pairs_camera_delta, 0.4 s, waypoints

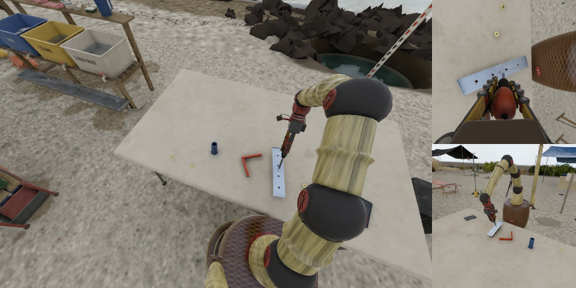R 372 35 871, -10 86 49, -36 43 -83, 31. Base. Camera 942, 0 -53 -85

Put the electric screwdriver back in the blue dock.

position x=-141 y=-50 z=-13 rotation rx=+10.0 ry=+1.3 rz=-1.2 grip=-15 | base forward=+0 left=+0 turn_left=+0.0
